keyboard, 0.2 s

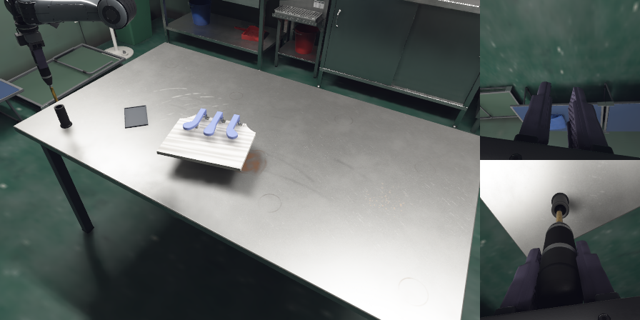R -729 613 1188, -3 100 -2, 64 1 -77, 36. L -1083 716 1049, -26 91 33, -78 0 -63, 22. Base. Camera 900, 1 68 74, 100 -1 0

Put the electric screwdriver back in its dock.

R> f10 s1 x36
